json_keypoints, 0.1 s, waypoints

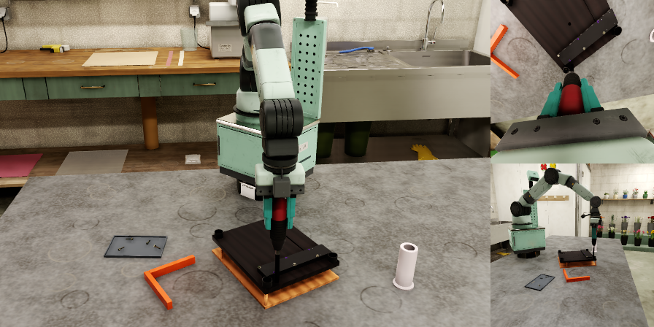R 438 358 206, 0 1 -100, -67 74 1, 34. Camera 1141 840 712, -71 -58 -40, -63 78 0
{"arm": {"points": [437.7, 356.6, 325.8, 455.6, 337.8, 205.6, 419.4, 377.6, 206.0]}}

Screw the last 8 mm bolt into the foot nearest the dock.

{"arm": {"points": [438.1, 356.5, 339.3, 444.9, 349.9, 219.3, 431.5, 364.8, 219.3]}}
